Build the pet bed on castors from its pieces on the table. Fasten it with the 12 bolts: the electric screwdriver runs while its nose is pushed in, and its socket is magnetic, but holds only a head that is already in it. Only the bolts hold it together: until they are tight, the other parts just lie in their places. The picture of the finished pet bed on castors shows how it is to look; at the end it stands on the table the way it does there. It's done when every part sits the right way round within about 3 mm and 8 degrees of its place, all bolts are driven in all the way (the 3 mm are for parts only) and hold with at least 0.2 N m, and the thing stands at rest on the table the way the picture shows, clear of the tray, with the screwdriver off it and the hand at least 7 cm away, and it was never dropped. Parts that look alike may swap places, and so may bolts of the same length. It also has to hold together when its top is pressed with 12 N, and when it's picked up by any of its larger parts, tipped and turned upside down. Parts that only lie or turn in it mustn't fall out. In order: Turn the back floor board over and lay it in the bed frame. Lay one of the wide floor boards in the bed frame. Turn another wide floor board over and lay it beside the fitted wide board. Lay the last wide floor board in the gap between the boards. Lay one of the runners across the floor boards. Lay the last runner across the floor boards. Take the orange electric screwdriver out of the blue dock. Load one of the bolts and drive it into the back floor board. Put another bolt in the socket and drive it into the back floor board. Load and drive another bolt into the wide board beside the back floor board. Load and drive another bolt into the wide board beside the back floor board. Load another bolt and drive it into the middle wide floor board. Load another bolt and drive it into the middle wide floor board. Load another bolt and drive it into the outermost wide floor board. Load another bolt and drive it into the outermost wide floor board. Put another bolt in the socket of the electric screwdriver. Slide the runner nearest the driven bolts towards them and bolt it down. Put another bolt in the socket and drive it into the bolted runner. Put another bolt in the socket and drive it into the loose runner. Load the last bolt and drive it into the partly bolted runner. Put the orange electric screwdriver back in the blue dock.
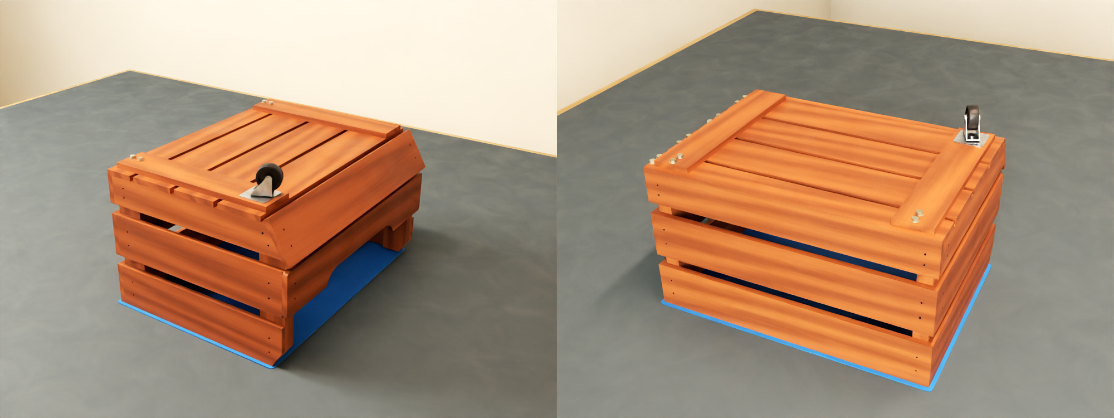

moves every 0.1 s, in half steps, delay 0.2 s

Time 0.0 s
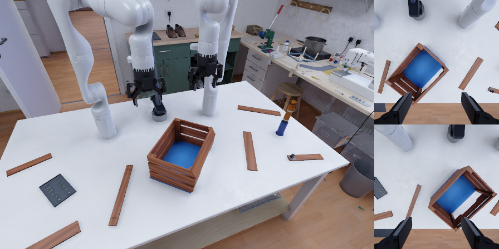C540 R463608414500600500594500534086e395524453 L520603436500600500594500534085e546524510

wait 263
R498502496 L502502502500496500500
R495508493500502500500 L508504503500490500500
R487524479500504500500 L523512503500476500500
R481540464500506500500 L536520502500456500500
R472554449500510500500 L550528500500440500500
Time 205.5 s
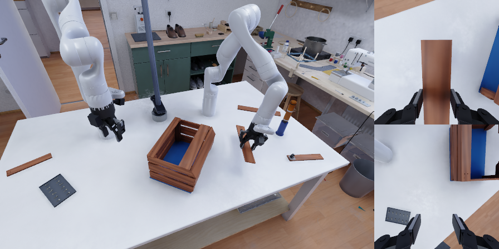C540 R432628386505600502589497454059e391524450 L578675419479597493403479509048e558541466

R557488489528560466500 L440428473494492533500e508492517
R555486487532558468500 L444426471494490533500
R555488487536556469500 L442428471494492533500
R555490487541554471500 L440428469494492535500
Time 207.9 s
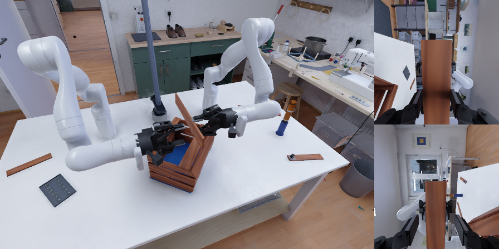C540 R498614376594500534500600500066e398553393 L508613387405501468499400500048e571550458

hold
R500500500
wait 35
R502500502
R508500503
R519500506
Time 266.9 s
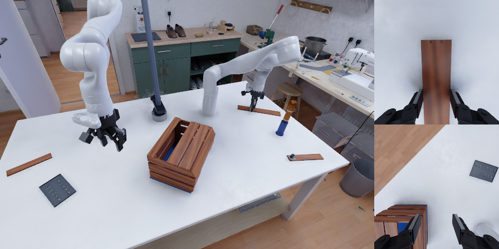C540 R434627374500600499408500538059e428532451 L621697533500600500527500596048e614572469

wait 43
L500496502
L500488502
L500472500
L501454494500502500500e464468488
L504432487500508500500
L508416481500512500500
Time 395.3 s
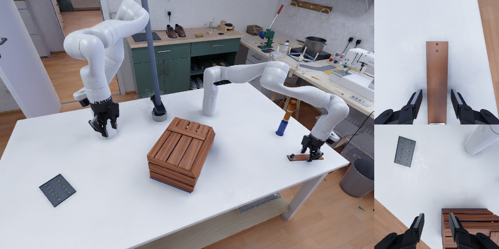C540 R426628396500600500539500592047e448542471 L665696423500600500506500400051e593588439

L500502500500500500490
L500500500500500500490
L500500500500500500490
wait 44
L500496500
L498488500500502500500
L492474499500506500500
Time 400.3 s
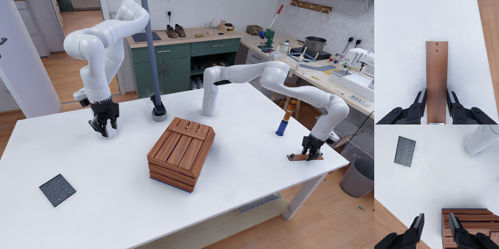C540 R426628396500600500539500592047e448542471 L665696423500600500506500400036e593588439

L473462493500516500500
L446456487500530500500
L421456482500544500500e429444495
L405460482500554500500
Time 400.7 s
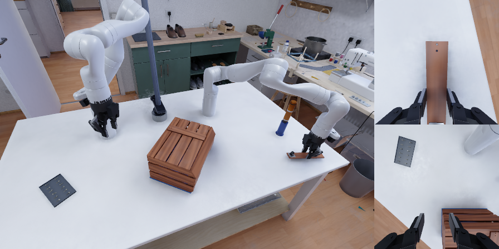C540 R426628396500600500539500592047e448542471 L661690422500600500497500400036e587581439

L397462483502560500500
L395460481502560500500
L392460477502560500500
L390460477502560500500e422444524
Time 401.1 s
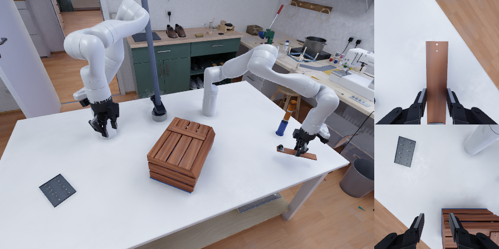C540 R426628396500600500539500592047e448542471 L640681418501600500458500409036e570567441

L388462478500560502500
L388462478500560502500
L391466479502560500500e434456534
L392466475502562500500
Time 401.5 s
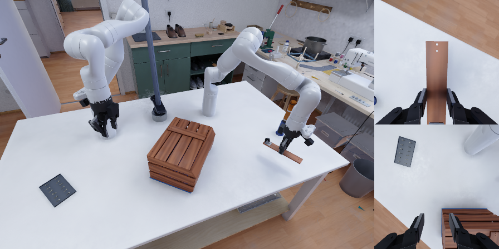C540 R426628396500600500539500592047e448542471 L617673413500600500422500437036e554554448

L396464477500560502500
L401458478500560502500e452466538
L399458478500560500500
L396458477502560500500
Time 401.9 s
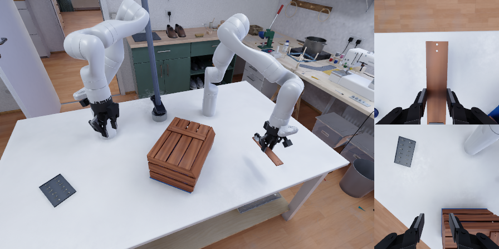C540 R426628396500600500539500592047e448542471 L597666409500600500404500473036e545548455

L395460479502560500500
L393464479500560500500
L393466479500560500500
L392464477500560500500e468490522
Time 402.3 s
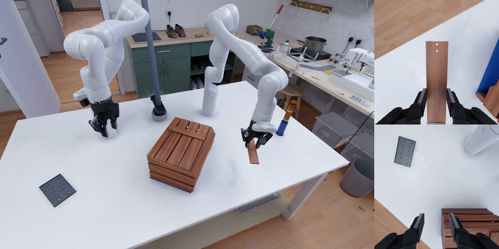C540 R426628396500600500539500592047e448542471 L571657404501600500403501523036e534540465

L394464477500560502500
L395470481502562502500
L399480480502560500500
L397490479500560500500
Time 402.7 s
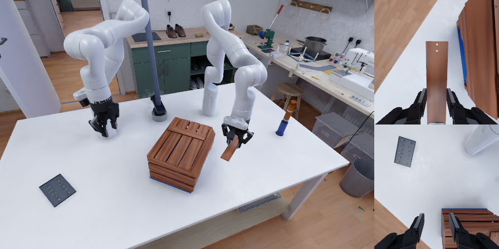C540 R426628396500600500539500592047e448542471 L548649400500600500423500564036e528538470

L395498481500560500500e469510494
L395500479500560500500
L392500477500560502500
L394500477500560502500
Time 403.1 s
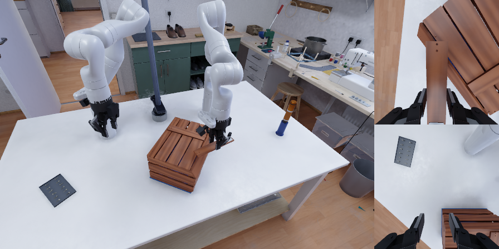C540 R426628396500600500539500592047e448542471 L526647395500600500459500591036e522540469

L394498477500560500500
L397494479500560500500
L403498480500556500500e465528478
L413508485500550502500
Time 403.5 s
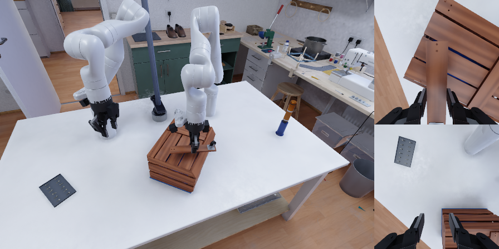C540 R426628396500600500539501592047e448542471 L503647391501600500504500600036e517545464

L432520490500538502500
L463526493498522500500
L481526496
L492520499500502502500
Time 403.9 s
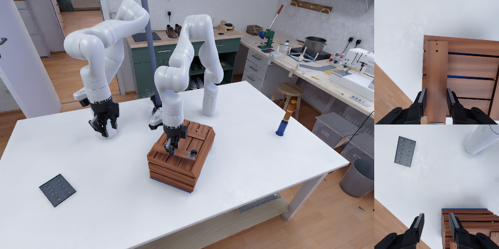C540 R426628396500600500539501592047e448542471 L487649388500600500536500593036e511550459

L498512500
L502504500500500500500
hold
hold
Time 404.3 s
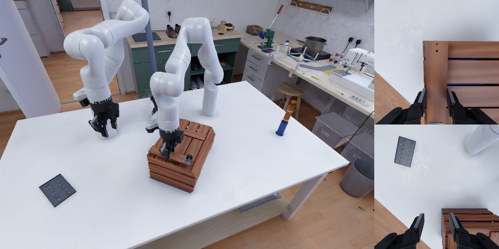C540 R426628396500600500539500592047e448542471 L485653387500600500538500592036e510551458

hold
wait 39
L500502500
L502506498
L502510500
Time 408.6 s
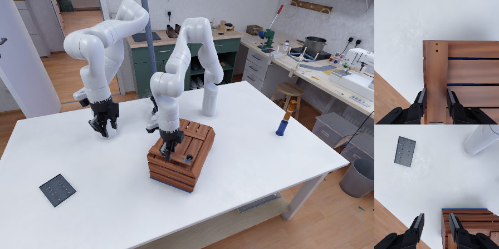C540 R426628396500600500539500592047e448542471 L485653387500600500538500592036e510551459

L502514500
L500512500
L500508500
L500504500
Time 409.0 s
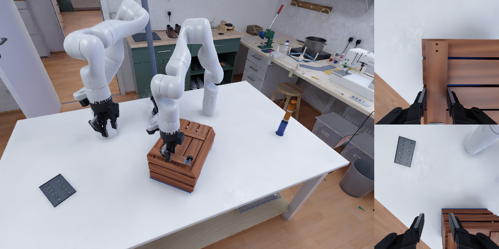C540 R426628396500600500539500592047e448542471 L485655387500600500538500592036e510552458

L500502498
hold
hold
L502502500
L502502502
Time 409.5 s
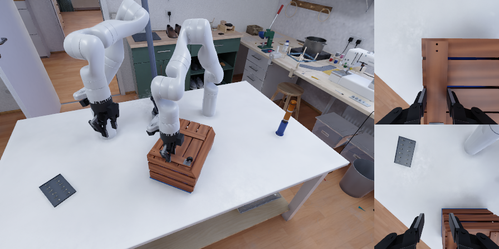C540 R426628396500600500539500592047e448542471 L485655387500600500538500592036e510552458

L500500504
L499500504
L496500502
L496500499
L498500496
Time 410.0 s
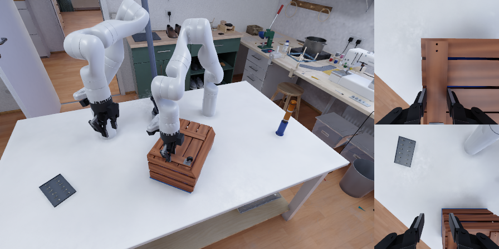C540 R426628396500600500539500592047e448542471 L485655388500600500538500593036e510551458

L501502496
hold
hold
L502504500
hold
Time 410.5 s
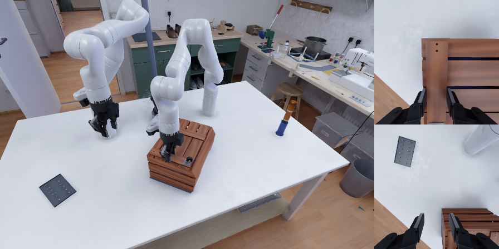C540 R426628396500600500539500592047e448542471 L485656387500600500538500592036e510552458

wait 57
L502504500500500500514
L502504500500500500510
hold
L500500500
hold
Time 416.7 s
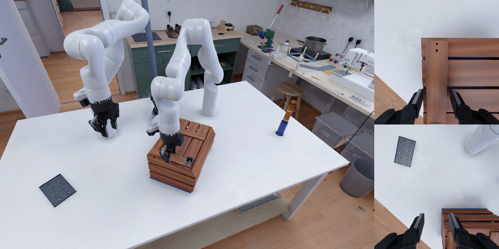C540 R426628396500600500539500592047e448542471 L485656387500600500538500592048e510552458

hold
hold
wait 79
R498502500500498500500 L500498500
R494506497500496500500 L500494502
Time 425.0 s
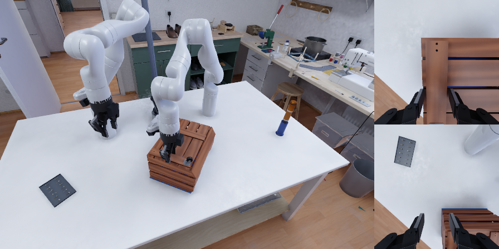C540 R426628396500600500539500592047e448542471 L485656387500600500538500592046e510552458

R482518488500488500500 L502482502
R463534474500474500500 L507462505500498500500
R447546466500464500462 L517450508500498498500
R439552465500462500500e443468445 L532448512e509478523
